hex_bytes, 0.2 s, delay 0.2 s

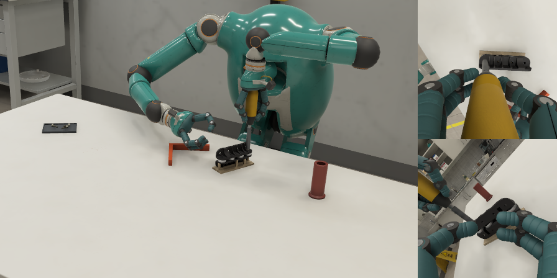R 35 688 1689, 76 7 -65, -51 68 -53, 22, tips 0 -20 129, 12 19 131, -12 19 131. L 155 612 1674, -2 100 -3, -80 -4 -60, 24, tips 0 21 145, 12 -19 146, -12 -20 146. Base. Camera 772, 2 38 92, 100 -5 0

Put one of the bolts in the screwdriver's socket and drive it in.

800800800800800800D3A8008008008008008008008008007FA7F883D800800800F058007737C080085F7DA80086F7D0800800800
